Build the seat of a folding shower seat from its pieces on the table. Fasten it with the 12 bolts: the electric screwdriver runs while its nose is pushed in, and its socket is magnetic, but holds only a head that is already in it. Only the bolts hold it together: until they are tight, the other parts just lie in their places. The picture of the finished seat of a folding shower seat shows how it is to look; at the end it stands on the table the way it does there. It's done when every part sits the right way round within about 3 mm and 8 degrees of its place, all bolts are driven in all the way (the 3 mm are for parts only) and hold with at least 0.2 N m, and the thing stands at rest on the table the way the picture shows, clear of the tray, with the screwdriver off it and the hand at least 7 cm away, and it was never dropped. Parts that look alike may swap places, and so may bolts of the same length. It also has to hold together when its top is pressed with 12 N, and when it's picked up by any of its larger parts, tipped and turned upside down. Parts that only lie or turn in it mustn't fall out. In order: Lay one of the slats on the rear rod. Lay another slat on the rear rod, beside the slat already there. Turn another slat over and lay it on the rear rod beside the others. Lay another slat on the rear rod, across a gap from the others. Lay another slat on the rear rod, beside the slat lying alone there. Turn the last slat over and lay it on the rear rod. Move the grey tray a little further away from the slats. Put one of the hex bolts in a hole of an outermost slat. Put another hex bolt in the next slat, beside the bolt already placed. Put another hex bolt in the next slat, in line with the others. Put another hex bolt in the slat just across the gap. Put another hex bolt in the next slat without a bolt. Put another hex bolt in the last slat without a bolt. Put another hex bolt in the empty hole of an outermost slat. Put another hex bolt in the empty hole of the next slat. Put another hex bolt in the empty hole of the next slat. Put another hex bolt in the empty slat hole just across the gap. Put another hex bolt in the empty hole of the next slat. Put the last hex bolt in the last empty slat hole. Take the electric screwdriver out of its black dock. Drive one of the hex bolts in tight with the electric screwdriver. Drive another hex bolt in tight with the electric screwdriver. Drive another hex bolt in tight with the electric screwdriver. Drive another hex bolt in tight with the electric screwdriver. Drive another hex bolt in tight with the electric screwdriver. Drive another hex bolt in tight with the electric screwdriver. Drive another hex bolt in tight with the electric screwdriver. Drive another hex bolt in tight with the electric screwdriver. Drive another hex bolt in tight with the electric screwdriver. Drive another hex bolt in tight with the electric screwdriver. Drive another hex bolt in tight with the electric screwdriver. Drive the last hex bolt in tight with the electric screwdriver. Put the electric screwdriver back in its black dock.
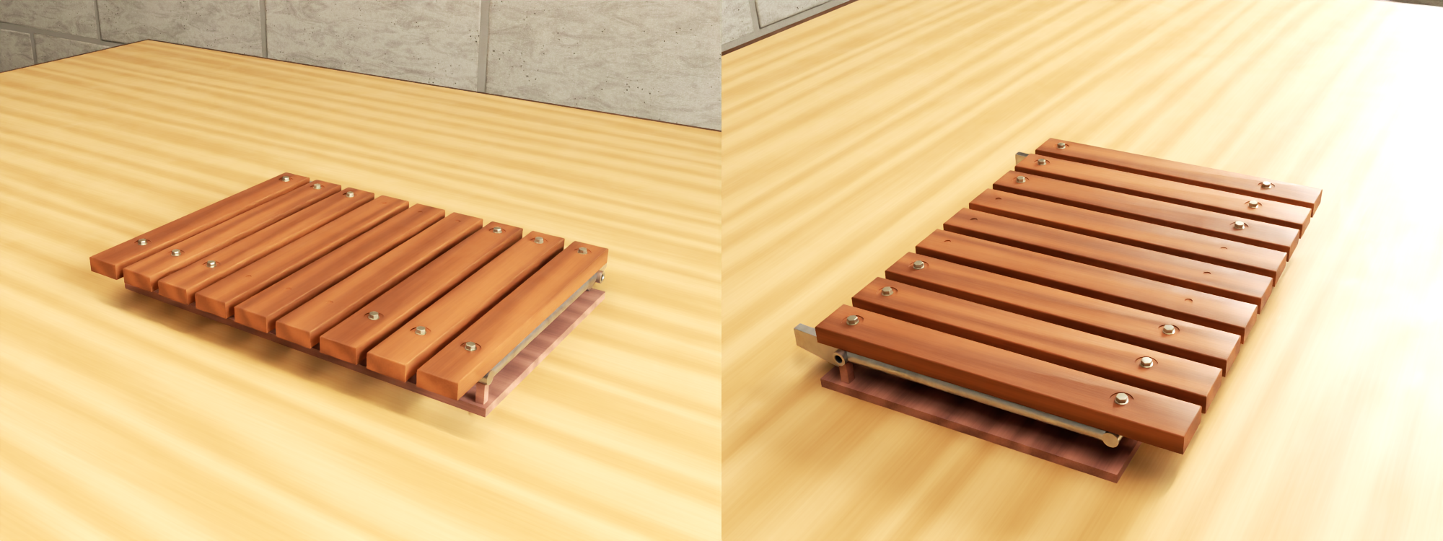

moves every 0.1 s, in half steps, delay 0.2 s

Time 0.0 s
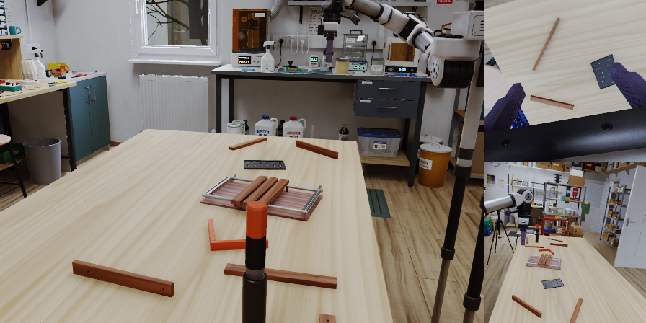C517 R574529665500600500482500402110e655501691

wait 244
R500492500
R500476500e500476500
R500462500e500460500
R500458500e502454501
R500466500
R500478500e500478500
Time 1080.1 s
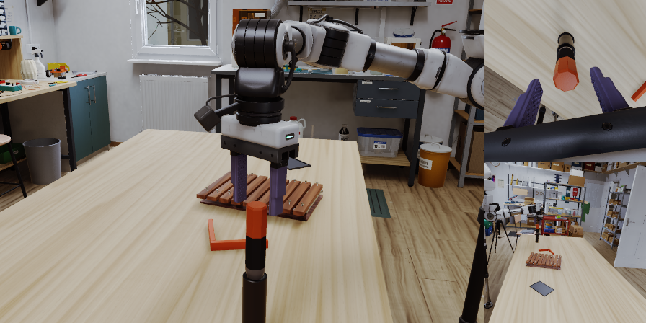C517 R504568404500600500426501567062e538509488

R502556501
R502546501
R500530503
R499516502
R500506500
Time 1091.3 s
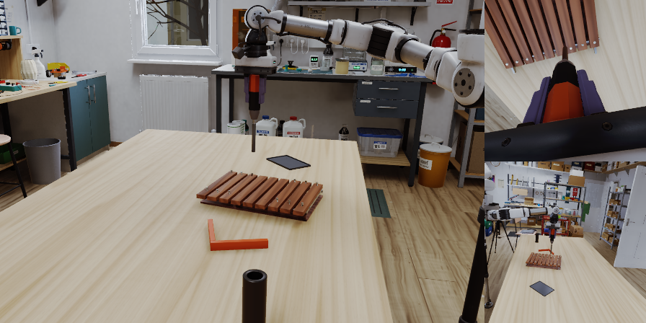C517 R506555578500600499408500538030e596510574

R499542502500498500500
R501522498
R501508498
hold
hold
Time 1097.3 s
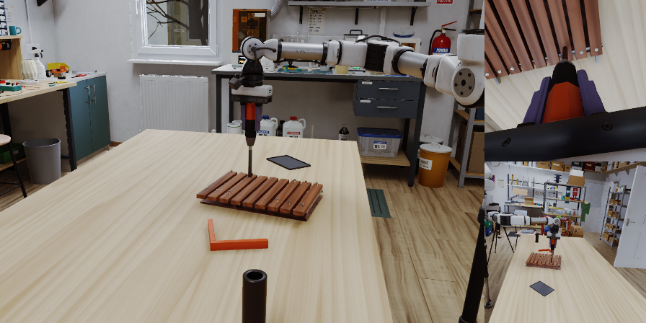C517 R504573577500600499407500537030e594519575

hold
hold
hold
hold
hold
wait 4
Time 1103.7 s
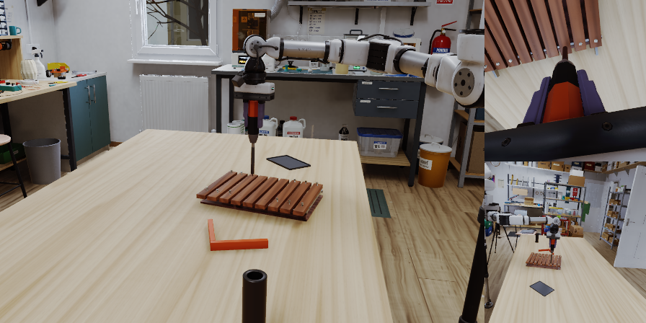C517 R506572581500600499407500537030e596518575

R499498502
hold
R498498499
R497498498
hold
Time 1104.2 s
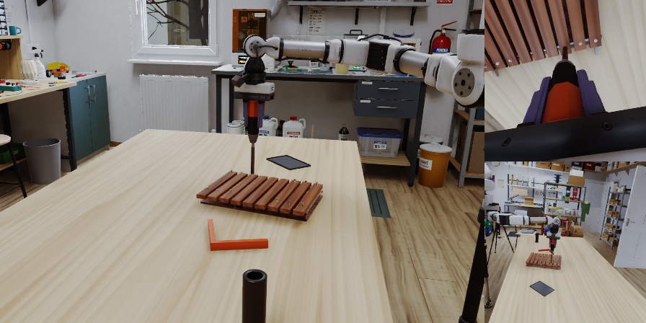C517 R506572581500600499407501537030e596518575

R498500499
hold
hold
hold
hold
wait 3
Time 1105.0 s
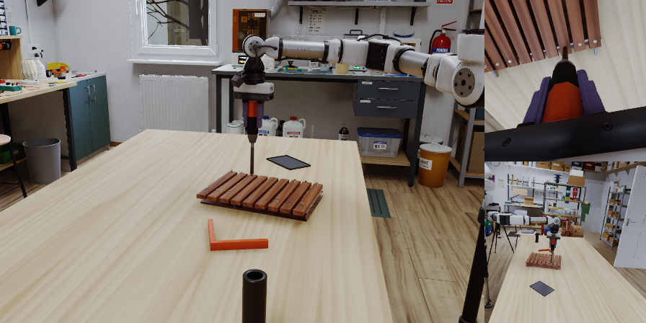C517 R505572581500600499407501537030e595517575

hold
hold
hold
hold
hold
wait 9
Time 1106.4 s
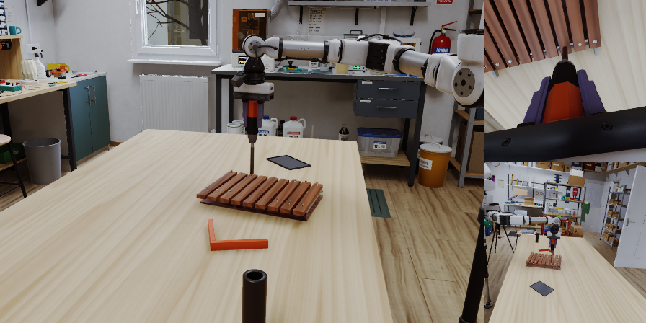C517 R505572581500600499407501537030e595517575

hold
hold
hold
hold
hold
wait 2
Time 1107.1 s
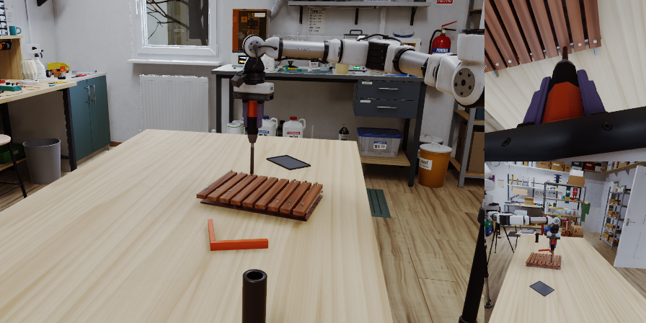C517 R505572581500600499407501537030e595517575

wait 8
R499500502
hold
R497500500
hold
R500500497
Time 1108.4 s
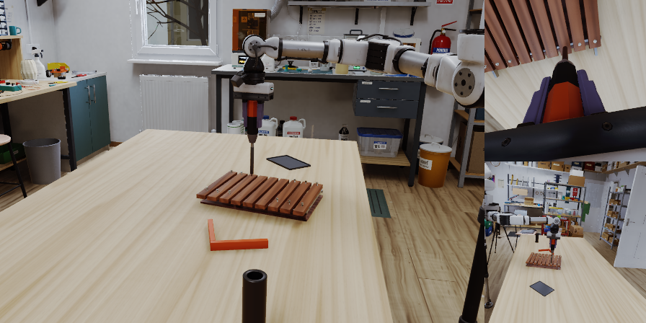C517 R505572581500600499407501537030e595518575

hold
R501500498
R502500501
hold
R500500503
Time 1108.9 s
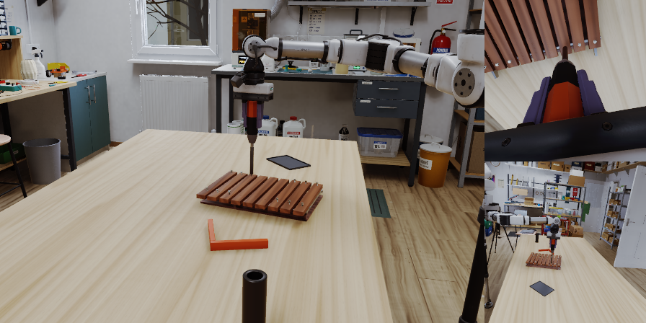C517 R505572581500600500407500537030e595518575

R499500502
hold
hold
R501498498
hold
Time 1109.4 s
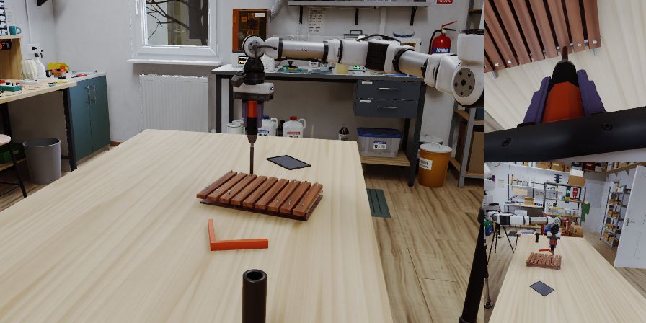C517 R505572581500600499407501537030e595518575

hold
R502500501
hold
hold
hold
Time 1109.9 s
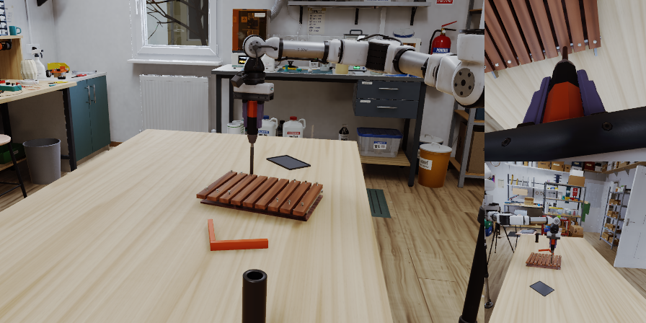C517 R505572581500600499407500537030e596518575

hold
hold
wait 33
R502502501
hold
R501504498
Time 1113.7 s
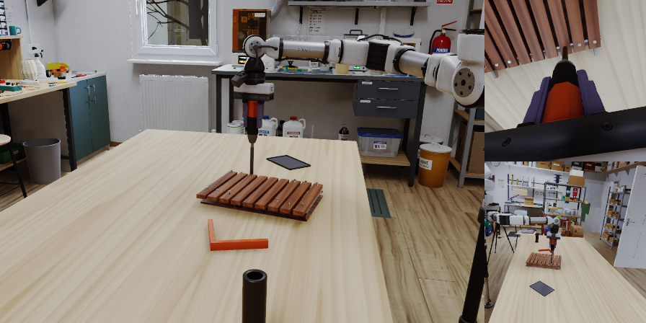C517 R505572581500600499407500537030e596518575

R501506498
hold
R502506501
hold
R502506501
R500506500
hold
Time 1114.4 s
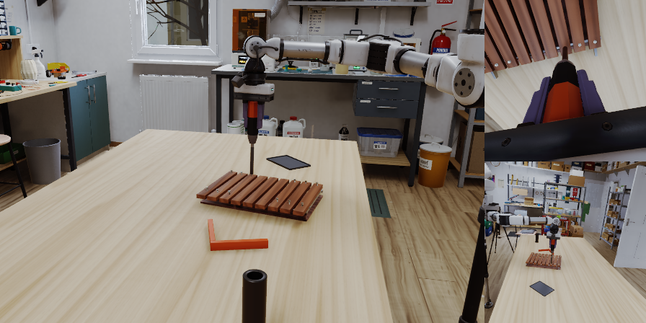C517 R505572581499600499407500537030e596518575

R499508502
hold
hold
hold
hold
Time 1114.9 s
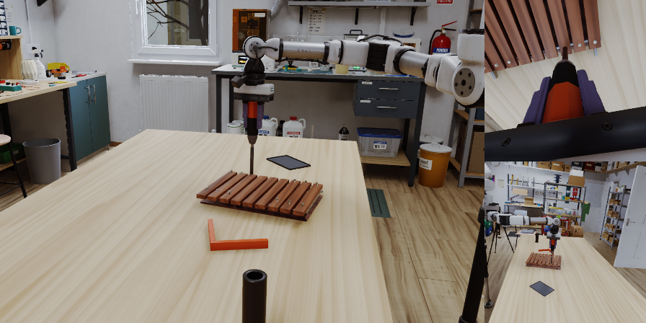C517 R505573581500600499407500537030e596518575

R501506498
hold
hold
R500508500
hold
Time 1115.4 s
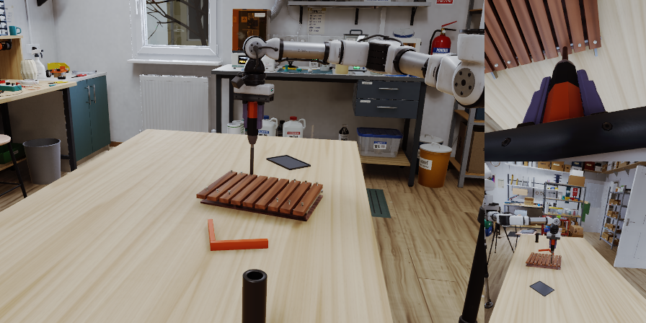C517 R505573581500600499407500537030e596518575

hold
hold
hold
hold
R500508500
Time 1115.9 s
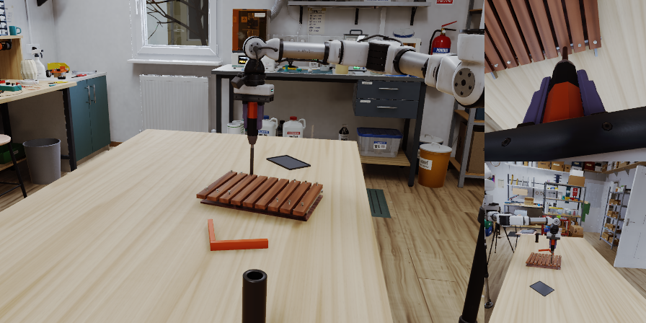C517 R505573581500600499407500537030e596518575

hold
hold
hold
R502508501
hold
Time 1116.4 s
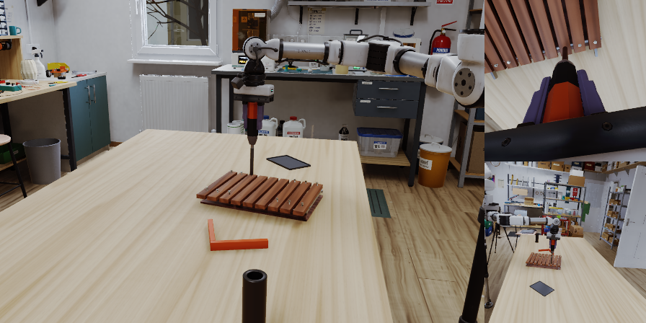C517 R505573581500600499407500537030e596518575

hold
R500508500
hold
hold
hold
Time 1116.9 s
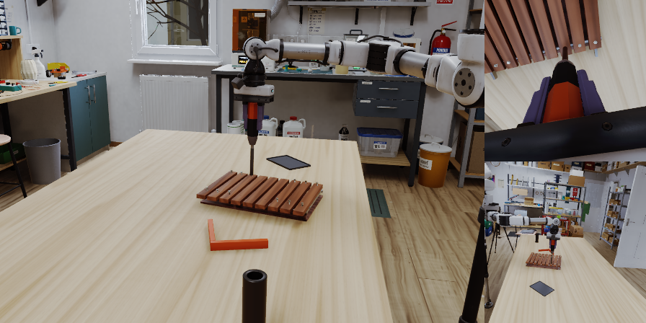C517 R505573581500600499407500537030e596518575

R503508500
hold
R502508501
hold
R500510500
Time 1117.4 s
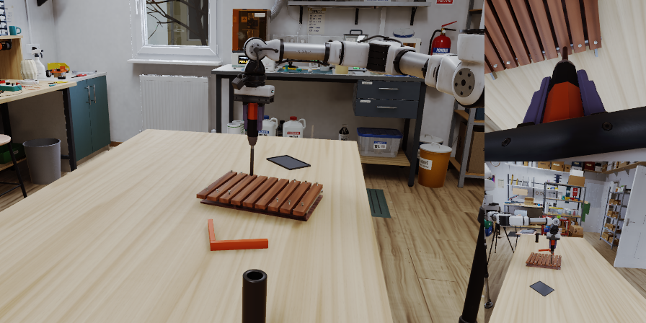C517 R505574581499600499407500537030e596519575

hold
hold
R500508503
hold
R500508500
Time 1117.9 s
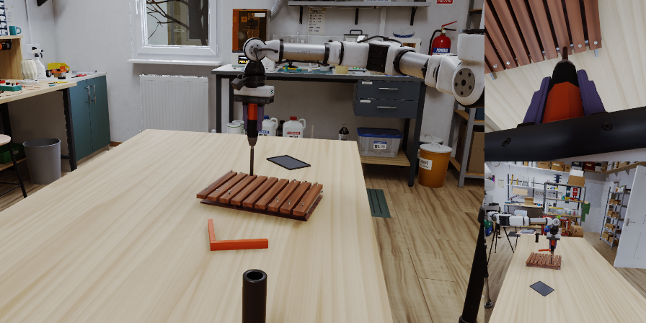C517 R505574581499600499407500537030e596519575

R500508500
R500510500
hold
hold
hold
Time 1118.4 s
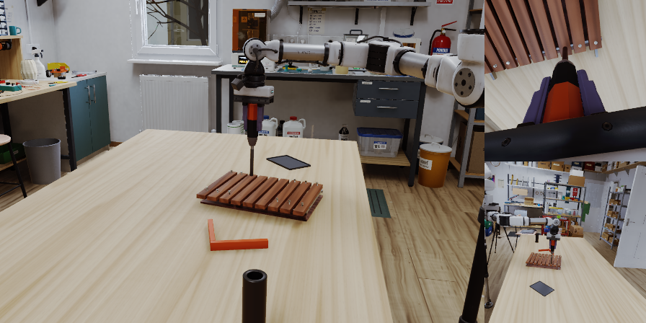C517 R505574581500600499407500537030e596519575

hold
hold
hold
hold
hold
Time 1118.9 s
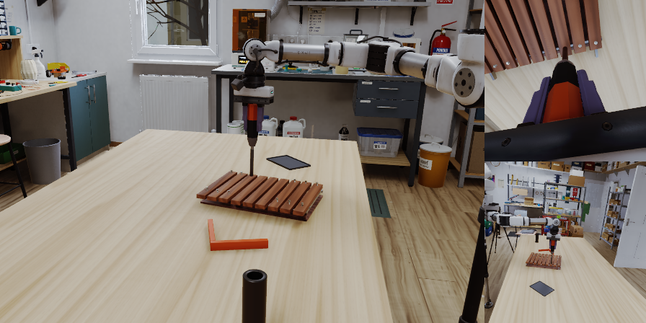C517 R505574581500600499407500536030e596519575

hold
hold
hold
hold
hold
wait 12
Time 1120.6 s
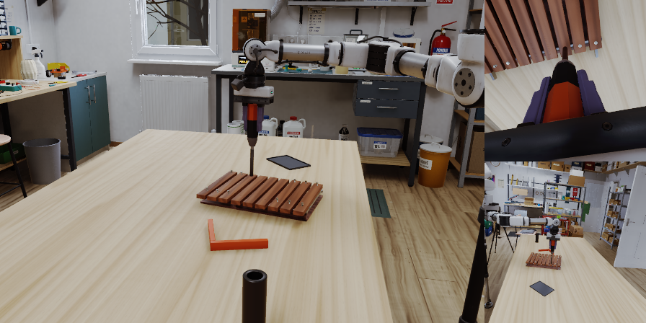C517 R505574581500600499407500537030e596519575

hold
hold
hold
hold
hold
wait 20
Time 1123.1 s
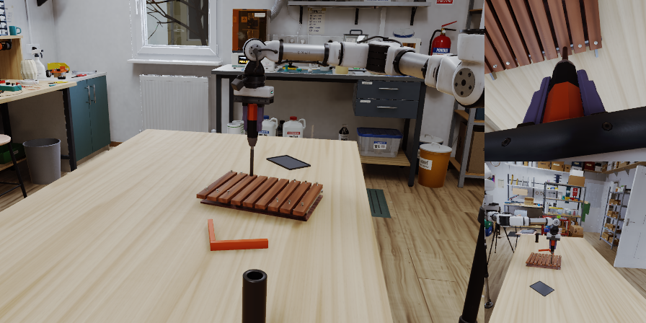C517 R505574581500600499407500537030e596519575

hold
hold
hold
hold
hold
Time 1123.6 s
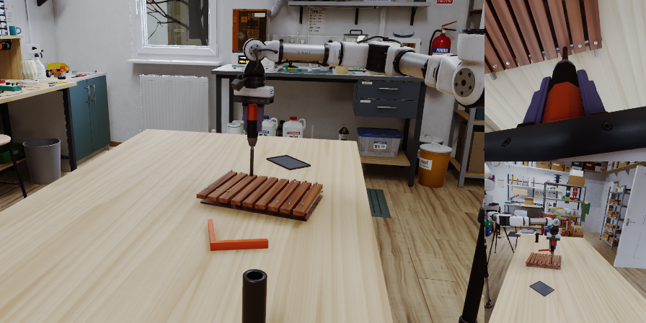C517 R505574581500600499407500537030e596519575

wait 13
R500506500
hold
R502502501
R502498501
R500492500
R497482500
R493470502
R480464510
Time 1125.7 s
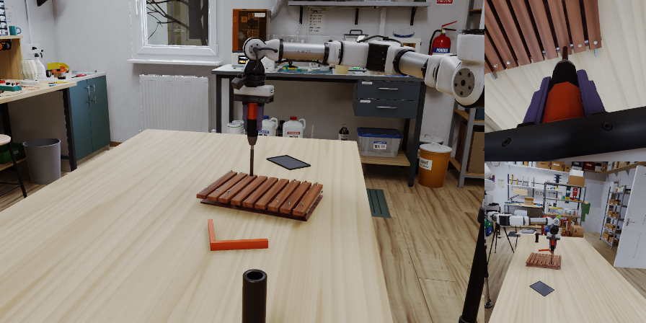C517 R505572581500600499407501537030e595518575

R469472515
R468482516
R475488514502500501500
R487492508
hold
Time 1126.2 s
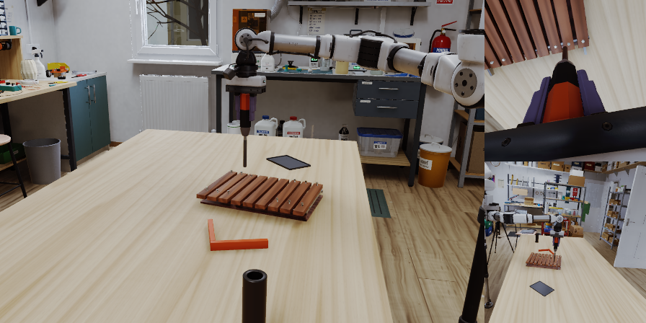C517 R498567585500600499407501537030e588515572

hold
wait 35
R500500497
R498504496
R498506496
R498508496
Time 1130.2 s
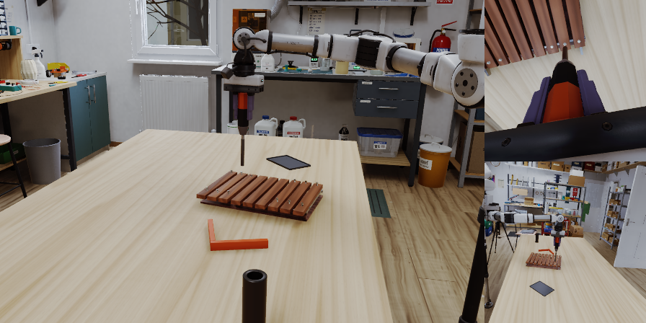C517 R498567584500600500407500537030e587515571

R501508496
R500508497
R500508500
R500510500
R501510498
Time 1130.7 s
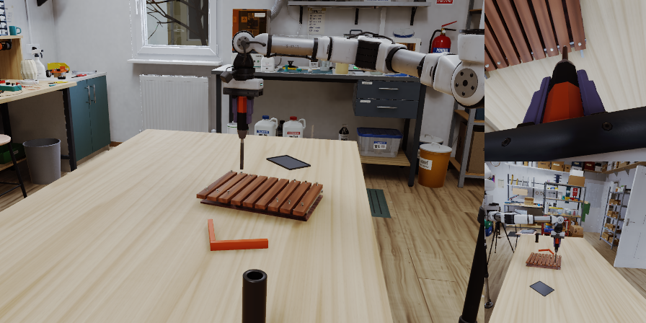C517 R497570584500600500407500537030e587517572

R500506500
hold
hold
R500498500
R500498500
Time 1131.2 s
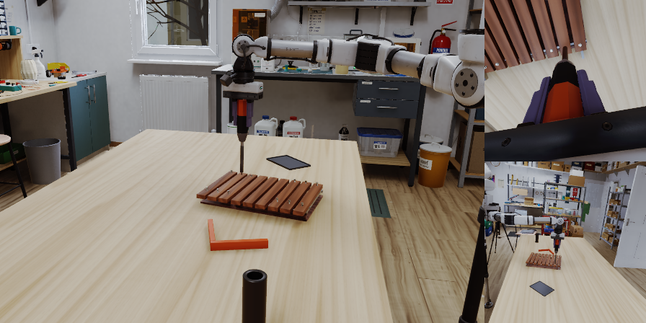C517 R497572584500600500407500537030e587517572

R498498499
R500498497
R501498498
R504498501
hold
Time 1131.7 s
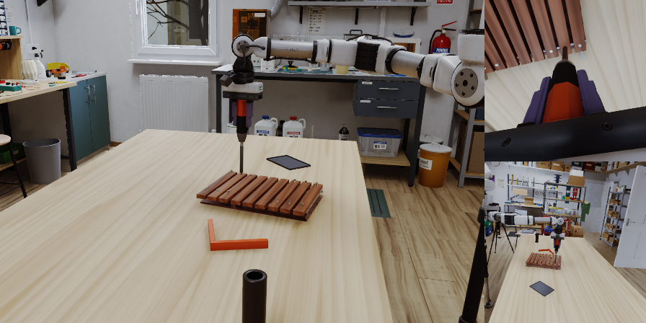C517 R497572584500600500407500537030e587517572

hold
R499498502
hold
R497500500
hold
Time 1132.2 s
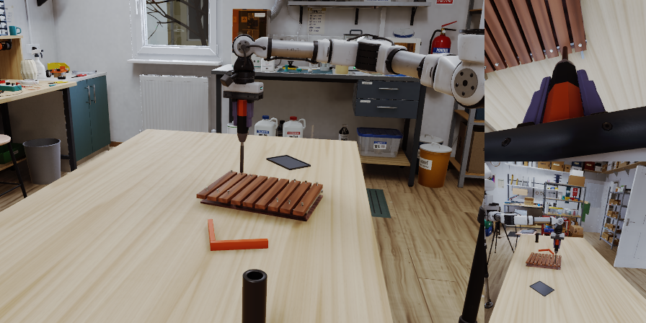C517 R497572584500600500407500537030e587518572

R500500500
hold
hold
hold
hold
hold
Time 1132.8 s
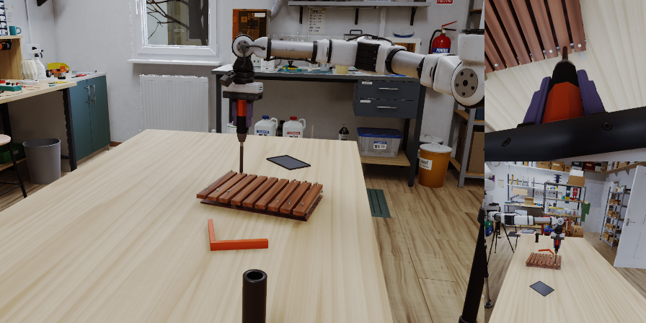C517 R497572584500600500407500537030e587518572

hold
hold
hold
hold
hold
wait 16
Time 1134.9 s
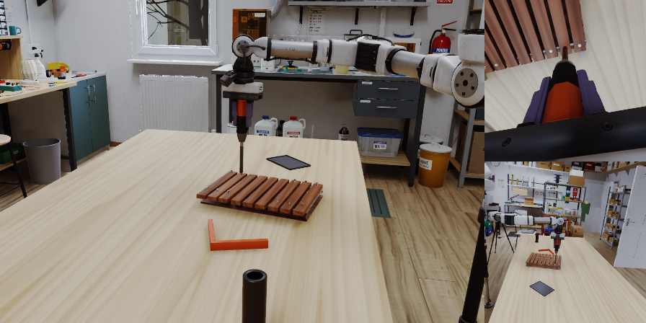C517 R497572584500600500407500537030e587518572

hold
hold
hold
hold
hold
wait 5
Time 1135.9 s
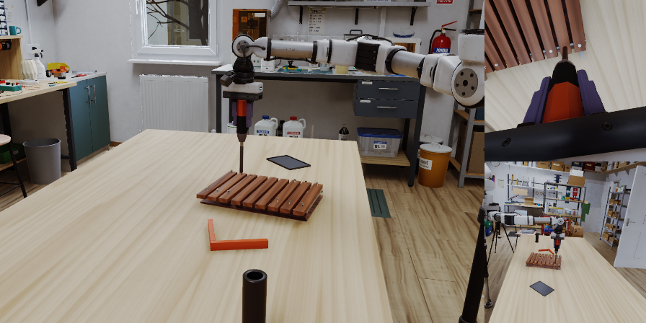C517 R497572584500600500407500537030e587518572

hold
R499502502
R500504500
R500506500
hold
hold
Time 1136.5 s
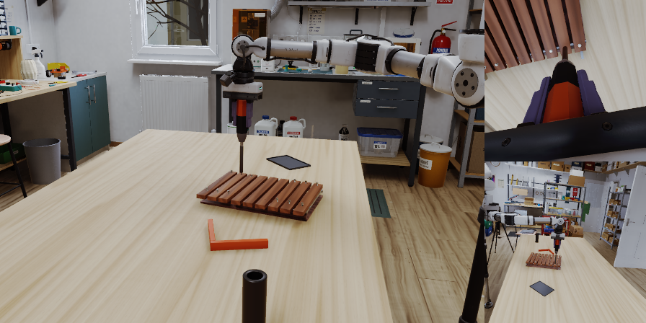C517 R497572584500600500407500537030e587518572

hold
R500506500
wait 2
R502506501
R502508501
R500508500
hold
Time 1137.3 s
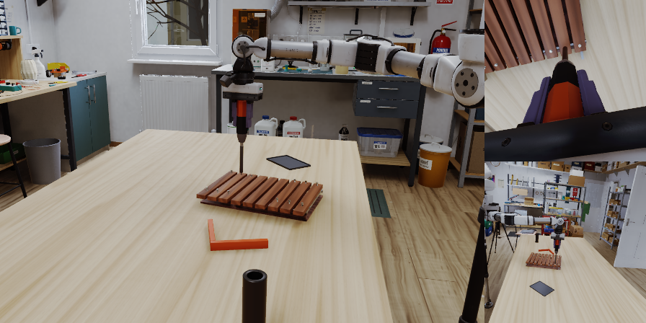C517 R497572584500600500407500537030e587518572

hold
hold
R500508500
hold
hold
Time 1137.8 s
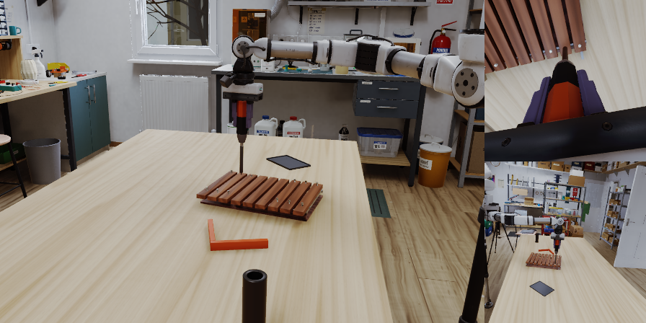C517 R497573584500600500407500537030e587518572

R500508503
hold
hold
R500508500
hold
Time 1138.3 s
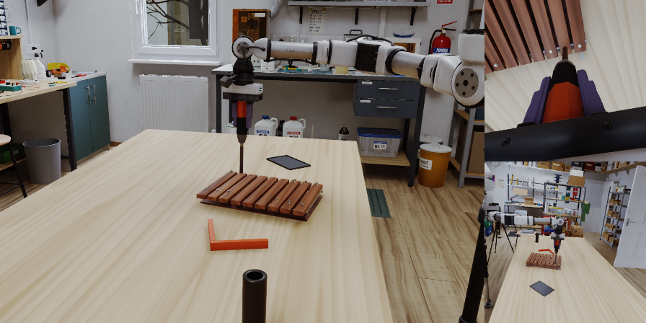C517 R497573584500600499407500537030e587518572

R500508500
R500508500
R500510500
hold
hold
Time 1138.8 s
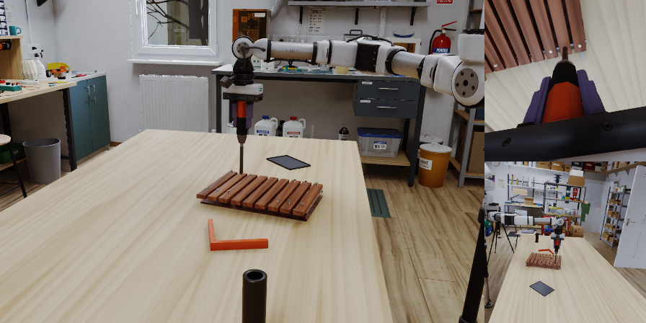C517 R497573584500600500407500537030e587518572

hold
R500508500
hold
hold
hold
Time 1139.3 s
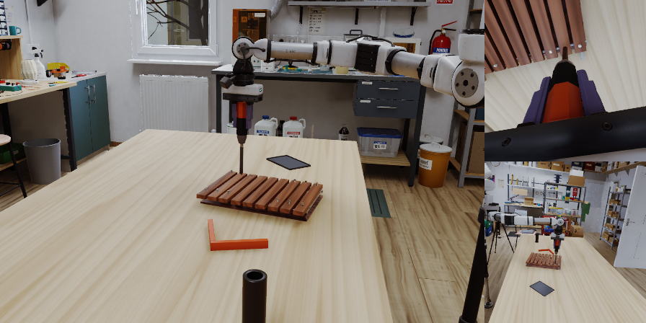C517 R497573584500600500407500537030e587518572

hold
R502508501
hold
R502510501
hold
